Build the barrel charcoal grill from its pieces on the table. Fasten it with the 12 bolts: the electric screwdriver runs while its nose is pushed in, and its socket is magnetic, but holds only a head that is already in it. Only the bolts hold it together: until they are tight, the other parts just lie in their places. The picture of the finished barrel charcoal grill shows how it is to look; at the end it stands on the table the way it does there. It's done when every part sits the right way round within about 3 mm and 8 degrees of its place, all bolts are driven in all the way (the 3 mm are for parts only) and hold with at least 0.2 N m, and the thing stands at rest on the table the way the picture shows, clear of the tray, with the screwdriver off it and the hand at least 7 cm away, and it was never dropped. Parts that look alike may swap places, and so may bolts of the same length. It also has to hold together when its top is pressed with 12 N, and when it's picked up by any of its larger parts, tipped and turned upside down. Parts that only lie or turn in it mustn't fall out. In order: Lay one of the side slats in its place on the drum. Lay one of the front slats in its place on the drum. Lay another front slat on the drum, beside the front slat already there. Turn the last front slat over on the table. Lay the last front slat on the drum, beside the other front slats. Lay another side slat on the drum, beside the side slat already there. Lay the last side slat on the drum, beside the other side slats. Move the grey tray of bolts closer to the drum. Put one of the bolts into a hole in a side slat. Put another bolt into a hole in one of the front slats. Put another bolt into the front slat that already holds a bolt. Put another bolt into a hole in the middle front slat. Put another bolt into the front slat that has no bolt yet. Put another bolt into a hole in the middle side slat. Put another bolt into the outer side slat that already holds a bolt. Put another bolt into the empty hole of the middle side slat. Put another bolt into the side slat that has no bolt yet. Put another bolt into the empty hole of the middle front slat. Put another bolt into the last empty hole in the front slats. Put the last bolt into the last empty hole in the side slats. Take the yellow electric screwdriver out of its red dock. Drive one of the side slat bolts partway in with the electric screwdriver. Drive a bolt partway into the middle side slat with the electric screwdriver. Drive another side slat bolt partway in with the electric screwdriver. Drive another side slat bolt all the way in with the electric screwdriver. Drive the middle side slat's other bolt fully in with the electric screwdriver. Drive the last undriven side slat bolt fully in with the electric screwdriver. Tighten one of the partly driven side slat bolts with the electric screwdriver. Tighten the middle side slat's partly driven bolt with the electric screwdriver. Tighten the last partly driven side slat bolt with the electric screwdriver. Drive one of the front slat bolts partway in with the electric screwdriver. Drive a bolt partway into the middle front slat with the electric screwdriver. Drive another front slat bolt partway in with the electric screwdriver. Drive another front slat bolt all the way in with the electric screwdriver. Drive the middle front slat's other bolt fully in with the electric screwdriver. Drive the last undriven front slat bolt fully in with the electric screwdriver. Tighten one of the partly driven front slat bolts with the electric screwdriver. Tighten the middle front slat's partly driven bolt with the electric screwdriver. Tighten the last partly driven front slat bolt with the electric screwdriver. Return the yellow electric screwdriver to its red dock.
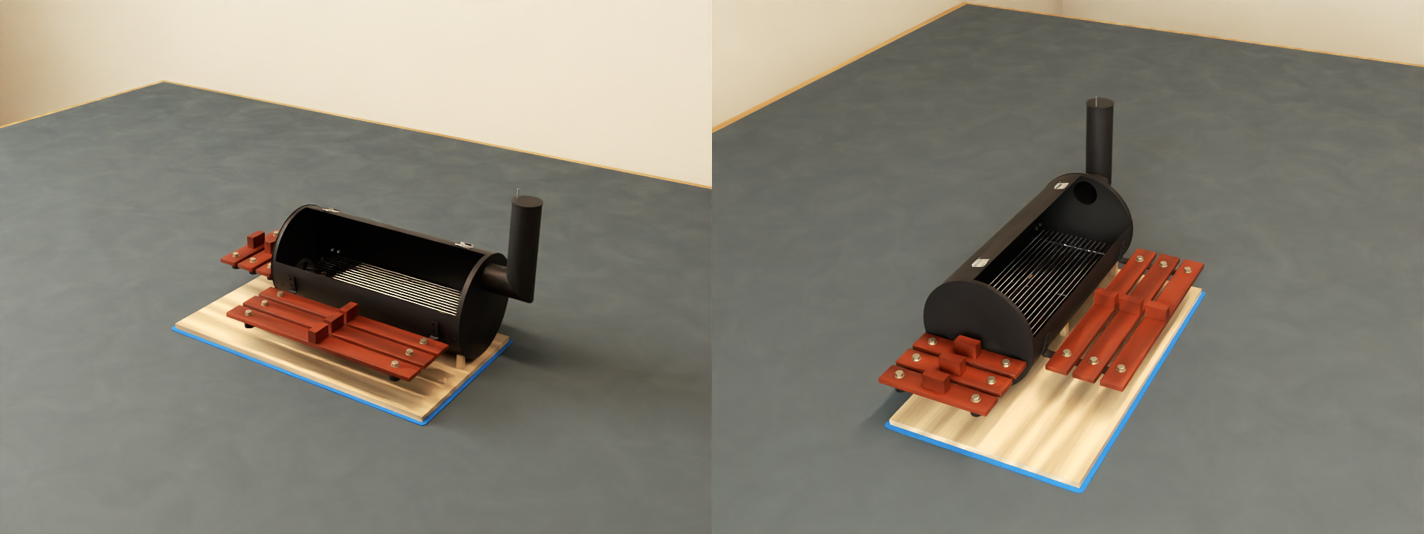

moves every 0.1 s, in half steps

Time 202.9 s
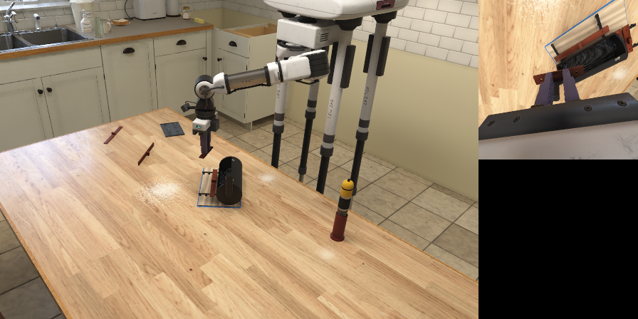C530 R478669558501600500533500594017e567593568

B504460501
B504461501
B503462500
B503463500
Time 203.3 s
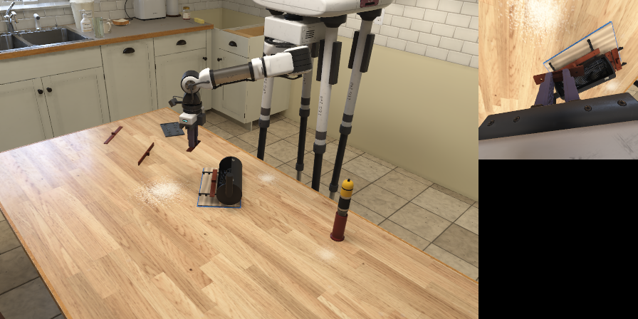C530 R466669569501600500533500595017e555593579

B503464500
B503466500
B503467500
B503469500
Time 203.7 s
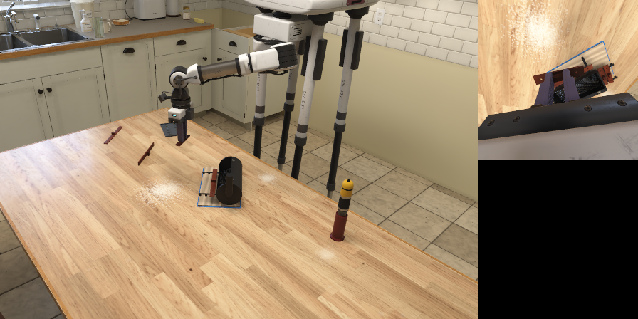C530 R457669577501600500533500595017e544593589

B503470500
B502472500
B502473500
B502475500
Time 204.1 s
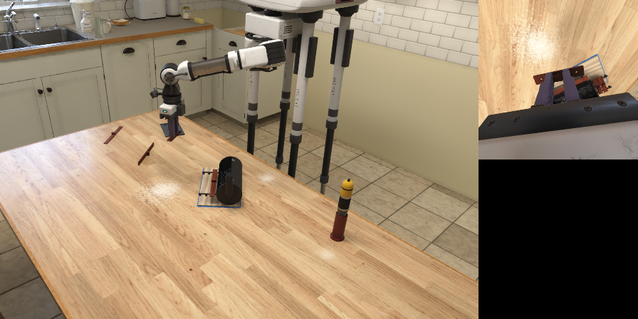C530 R447669587500600500533500595017e535593597

B502476500
B502478500
B502480500
B502482500
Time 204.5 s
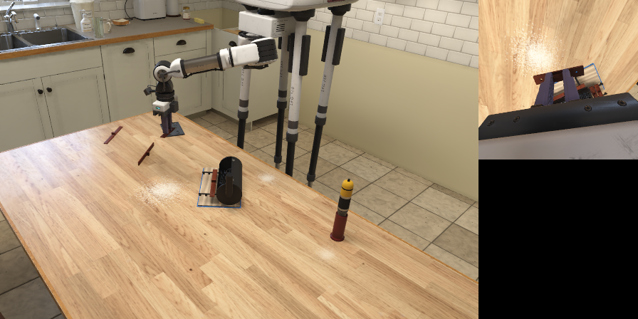C530 R440669593501600500533500595017e528593604

B502483500
B501485500
B501487500
B501489500
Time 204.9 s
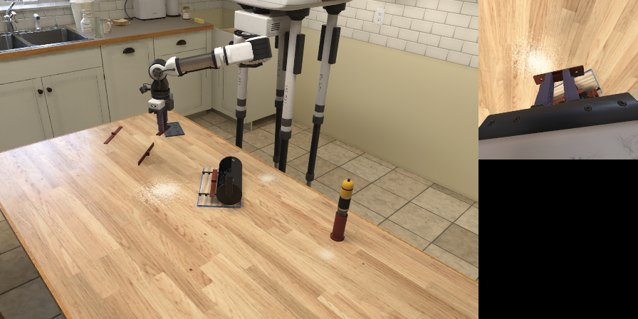C530 R435669597500600500533500595017e523593608

B501491500
B500493500
B500495500
B500496500
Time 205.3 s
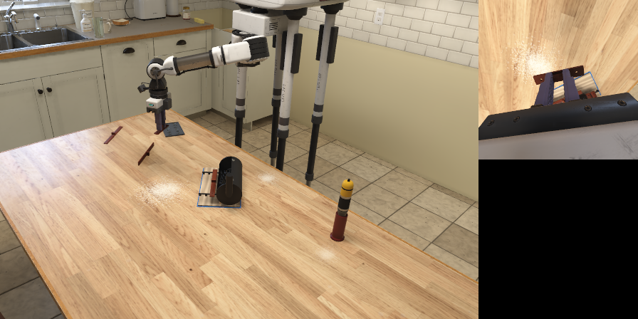C530 R434669599500600500533500595017e521593611

hold
hold
hold
hold
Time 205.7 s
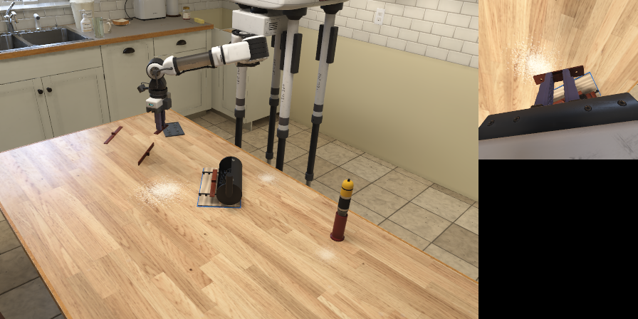C530 R433669599500600500533500595017e521593611

hold
hold
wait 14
R500494500
R500484500
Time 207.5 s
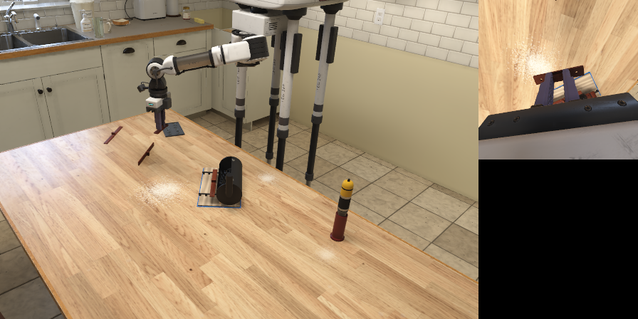C530 R433668599500600500533500595017e521592611

R510478503500506500500
R529478506500518500500e534512499
R548482509500530500500e556524498
R564490511500536500500
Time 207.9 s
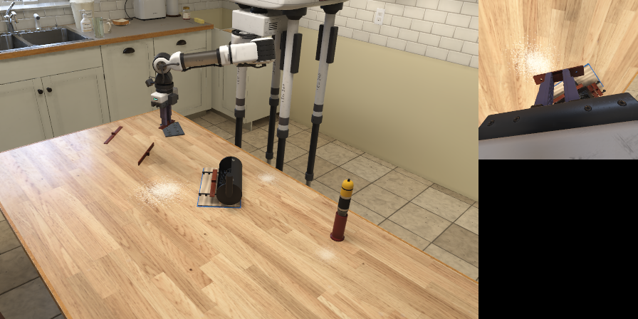C530 R441664601500600499547500588017e528594611

R573496514500538500500
R577500515502540500500
R579502515502540500500
R581502515500538500500
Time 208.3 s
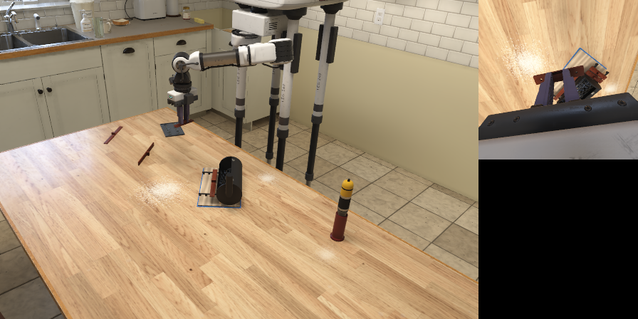C530 R457664604499600500571501571017e544595615

R583504514500538498500
R583508514502538498500
R583512516502540500500
R583514516500540500500
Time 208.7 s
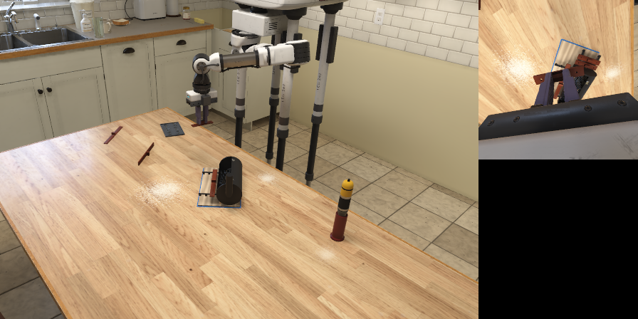C530 R475666607499600500588501548017e561597623

R583518514500538500500
R579526515500538498500
R577538515502538498500
R573552516502538498500
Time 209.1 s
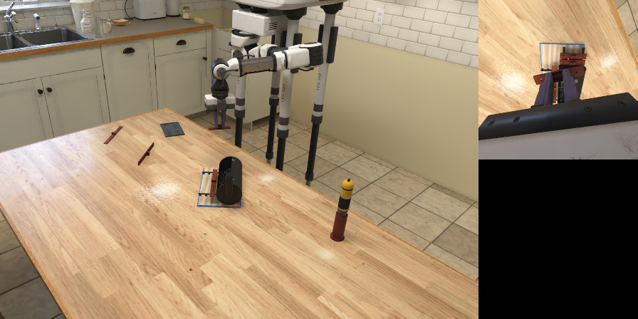C530 R492672611500600500598500521017e576602633

R564568513500536500500
R550586509500530500500
R533596507500522500500
R519600503500514500500
